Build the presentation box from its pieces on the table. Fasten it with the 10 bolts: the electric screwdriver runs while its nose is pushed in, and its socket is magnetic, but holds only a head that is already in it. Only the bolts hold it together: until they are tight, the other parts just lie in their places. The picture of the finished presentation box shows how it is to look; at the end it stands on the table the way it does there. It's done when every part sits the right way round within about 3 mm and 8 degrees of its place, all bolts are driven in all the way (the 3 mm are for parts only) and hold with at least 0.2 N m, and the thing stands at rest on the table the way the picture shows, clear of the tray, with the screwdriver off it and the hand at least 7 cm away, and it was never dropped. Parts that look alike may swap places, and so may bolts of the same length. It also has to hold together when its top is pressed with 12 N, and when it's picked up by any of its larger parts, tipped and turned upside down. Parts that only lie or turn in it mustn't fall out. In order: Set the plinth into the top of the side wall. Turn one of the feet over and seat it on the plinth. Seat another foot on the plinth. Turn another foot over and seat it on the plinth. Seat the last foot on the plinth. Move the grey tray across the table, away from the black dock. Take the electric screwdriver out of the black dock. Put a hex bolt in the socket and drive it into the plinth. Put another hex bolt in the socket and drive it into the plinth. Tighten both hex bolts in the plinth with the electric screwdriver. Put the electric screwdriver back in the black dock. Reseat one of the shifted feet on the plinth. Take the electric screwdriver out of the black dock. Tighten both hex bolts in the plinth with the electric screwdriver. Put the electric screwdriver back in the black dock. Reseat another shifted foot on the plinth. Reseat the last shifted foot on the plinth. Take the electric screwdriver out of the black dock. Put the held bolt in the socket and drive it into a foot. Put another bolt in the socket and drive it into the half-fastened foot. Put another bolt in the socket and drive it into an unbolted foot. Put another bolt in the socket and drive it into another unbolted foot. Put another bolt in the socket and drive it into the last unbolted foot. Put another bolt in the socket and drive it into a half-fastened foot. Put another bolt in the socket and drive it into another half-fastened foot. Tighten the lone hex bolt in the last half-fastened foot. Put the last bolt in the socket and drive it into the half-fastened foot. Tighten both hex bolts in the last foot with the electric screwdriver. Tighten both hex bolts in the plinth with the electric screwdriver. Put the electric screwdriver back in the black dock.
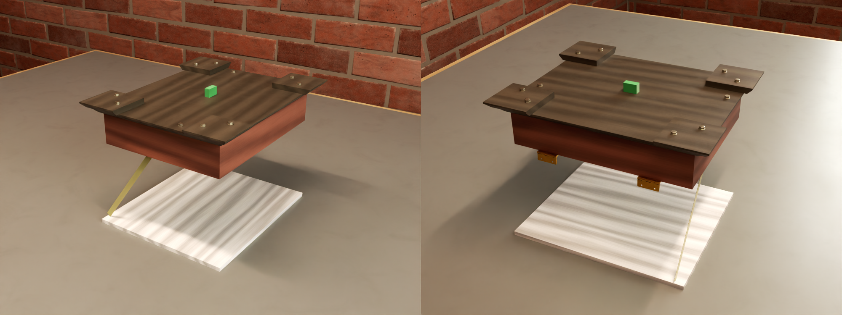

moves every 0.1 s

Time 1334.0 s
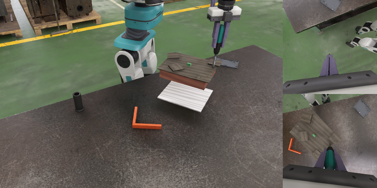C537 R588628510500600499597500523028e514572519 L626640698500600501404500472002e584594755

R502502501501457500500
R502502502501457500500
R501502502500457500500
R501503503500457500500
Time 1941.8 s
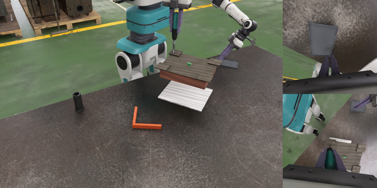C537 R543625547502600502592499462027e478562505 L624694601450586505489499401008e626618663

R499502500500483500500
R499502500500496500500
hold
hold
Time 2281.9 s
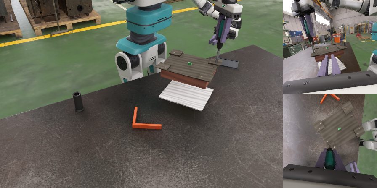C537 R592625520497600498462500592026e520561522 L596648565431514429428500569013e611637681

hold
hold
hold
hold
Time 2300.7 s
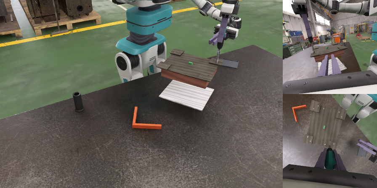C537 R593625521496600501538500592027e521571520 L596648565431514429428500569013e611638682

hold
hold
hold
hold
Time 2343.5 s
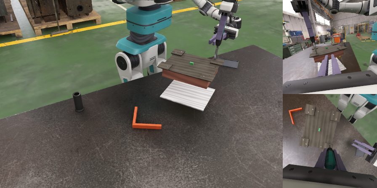C537 R593625528494600502541500591027e523571522 L596648565431514429428500569013e611637681

hold
hold
hold
hold
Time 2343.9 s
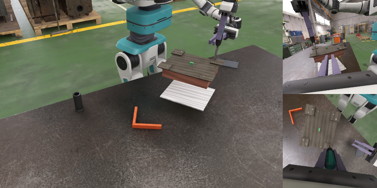C537 R593625528494600502541500591027e523571522 L596648565431514429428500569013e611637681

hold
hold
hold
hold
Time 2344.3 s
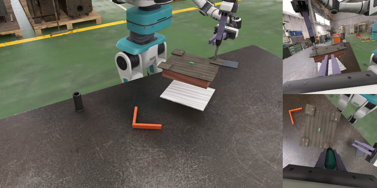C537 R593625528494600502541500591027e523571522 L596648565431514429428500569013e611637681

hold
hold
hold
hold
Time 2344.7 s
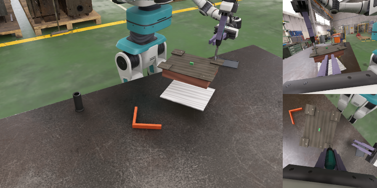C537 R593625528494600502541500591027e523571522 L596648565431514429428500569013e611637681

hold
hold
hold
hold
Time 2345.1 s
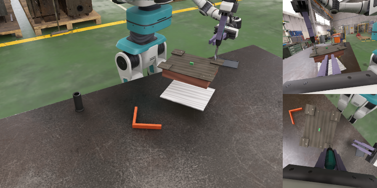C537 R593625528494600502541500591027e523571522 L596648565431514429428500569013e611637681

hold
hold
hold
hold
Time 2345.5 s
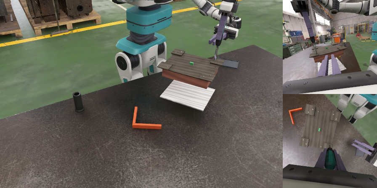C537 R593625528494600502541500591027e523571522 L596648565431514429428500569013e611637681

hold
hold
hold
hold
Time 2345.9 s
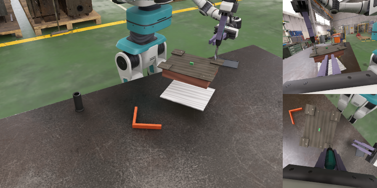C537 R593625528494600502541500591027e523571522 L596648565431514429428500569013e611637681

hold
hold
hold
hold
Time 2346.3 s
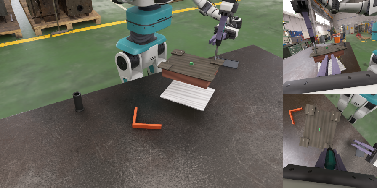C537 R593625528494600502541500591027e523571522 L596648565431514429428500569013e611637681

hold
hold
hold
hold
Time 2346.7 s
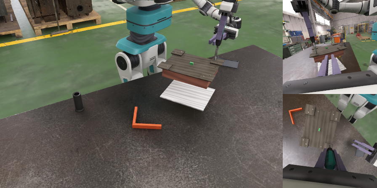C537 R593625528494600502541500591027e523571522 L596648565431514429428500569013e611637681

hold
hold
hold
hold
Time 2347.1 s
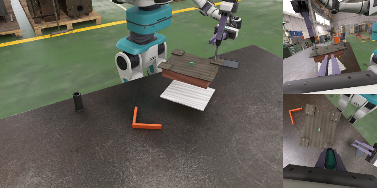C537 R593625528494600502541500591027e523571522 L596648565431514429428500569013e611637681

hold
hold
hold
hold
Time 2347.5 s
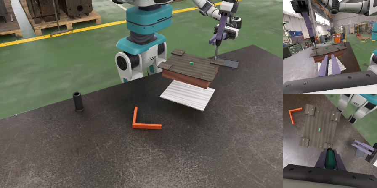C537 R593625528494600502541500591027e523571522 L596648565431514429428500569013e611637681

hold
hold
hold
hold
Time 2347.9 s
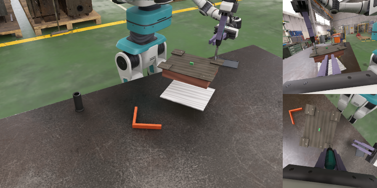C537 R593625528494600502541500591027e523571522 L596648565431514429428500569013e611637681

hold
hold
hold
hold
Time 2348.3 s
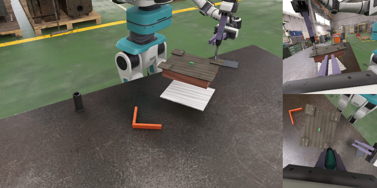C537 R593625528494600502541500591027e523571522 L596648565431514429428500569013e611637681

hold
hold
hold
hold
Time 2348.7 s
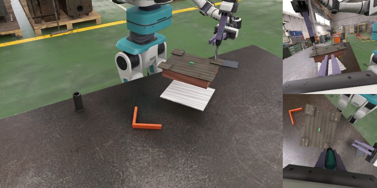C537 R593625528494600502541500591027e523571522 L596648565431514429428500569013e611637681

hold
hold
hold
hold
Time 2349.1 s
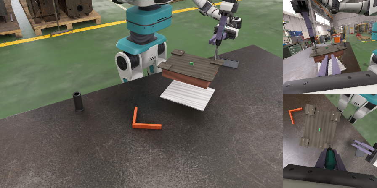C537 R593625528494600502541500591027e523571522 L596648565431514429428500569013e611637681

hold
hold
hold
hold
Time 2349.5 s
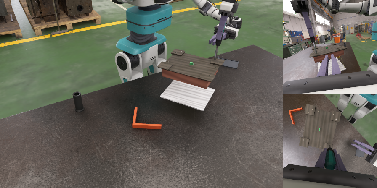C537 R593625528494600502541500591027e523571522 L596648565431514429428500569013e611637681

hold
hold
hold
hold
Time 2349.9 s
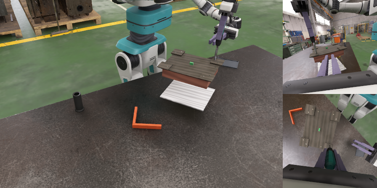C537 R593625528494600502541500591027e523571522 L596648565431514429428500569013e611637681

hold
hold
hold
hold
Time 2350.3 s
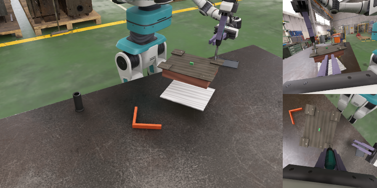C537 R593625528494600502541500591027e523571522 L596648565431514429428500569013e611637681

hold
hold
hold
hold
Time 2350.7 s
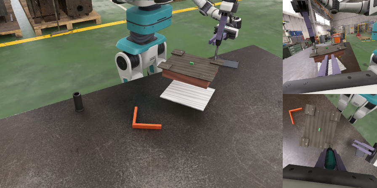C537 R593625528494600502541500591027e523571522 L596648565431514429428500569013e611637681

hold
hold
hold
hold
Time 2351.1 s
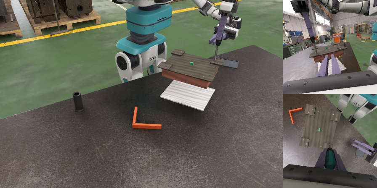C537 R593625528494600502541500591027e523571522 L596648565431514429428500569013e611637681

hold
hold
hold
hold
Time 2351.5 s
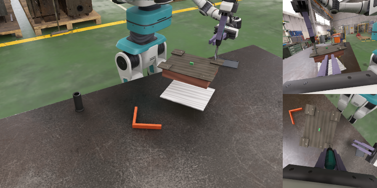C537 R593625528494600502541500591027e523571522 L596648565431514429428500569013e611637681

hold
hold
hold
hold
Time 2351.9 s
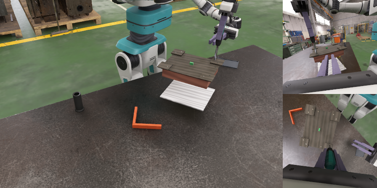C537 R593625528494600502541500591027e523571522 L596648565431514429428500569013e611637681

hold
hold
hold
hold
